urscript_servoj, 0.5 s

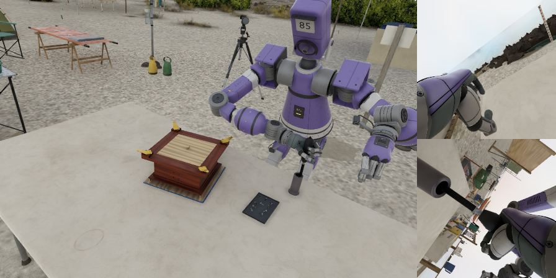R joints 86 24 -96 118 -31 -14 -1, 382 202 212, 72 70 -6, -70 72 -3, 0, tips 11 36 123, 19 41 122, 6 43 74, -10 39 72. L joints 71 67 -25 108 49 -67 33, 588 369 322, 35 2 -94, -94 -7 -35, 24, tips 16 -19 107, 17 -74 108, 6 -44 74, -10 -40 66. Torso joints 425. Base. Camera 1339 376 763, -71 -50 -49, -61 79 7
servoj([1.5012, 0.4273, -1.6832, 2.0529, -0.5391, -0.2465, -0.0132]) # right
rq_move(255) # right
set_thumb([0.011, 0.036, 0.123]) # right
set_index([0.019, 0.041, 0.122]) # right
set_middle([0.006, 0.043, 0.074]) # right
set_ring([-0.010, 0.039, 0.072]) # right
servoj([1.2380, 1.1653, -0.4314, 1.8846, 0.8639, -1.1640, 0.5762]) # left
rq_move(190) # left
set_thumb([0.016, -0.019, 0.107]) # left
set_index([0.017, -0.074, 0.108]) # left
set_middle([0.006, -0.044, 0.074]) # left
set_ring([-0.010, -0.040, 0.066]) # left
set_torso([0.425])
set_base([0.000, 0.000, 0.0000])

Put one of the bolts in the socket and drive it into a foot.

servoj([1.6106, 0.4258, -1.7108, 2.1099, -0.4503, -0.3007, -0.0012]) # right
set_thumb([0.024, 0.069, 0.107]) # right
set_index([0.024, 0.016, 0.105]) # right
set_middle([0.006, 0.043, 0.071]) # right
set_ring([-0.010, 0.040, 0.066]) # right
rq_move(191) # left
set_index([0.017, -0.073, 0.107]) # left
set_ring([-0.010, -0.040, 0.065]) # left
